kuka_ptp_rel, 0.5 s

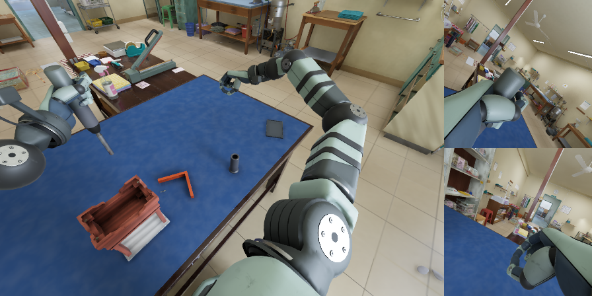R joints 123 85 74 71 51 -34 -82, 524 -500 1100, 30 50 -81, 94 0 35, 0, tips 15 34 90, 16 42 91, 6 37 56, -8 35 50. L joints 142 13 44 104 -18 28 47, 534 -130 1276, 4 -100 3, -100 -4 -1, 0, tips 29 -55 85, 17 -33 55, 5 -32 55, -8 -30 50. Torso joints 728. Base. Head -47 48. Camera 113 -53 1460, 46 -49 -74, -73 -69 1

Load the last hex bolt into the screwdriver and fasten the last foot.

R: PTP_REL {A1 -0.17, A2 -0.41, A3 -0.03, A4 0.19, A5 -0.33, A6 0.36, A7 0.49}
L: PTP_REL {A1 -0.37, A2 0.41, A3 -0.36, A4 -0.24, A5 -0.58, A6 -0.42, A7 -0.38}
SET_base({forward -0.7, left -1.2, turn_left -0.02})
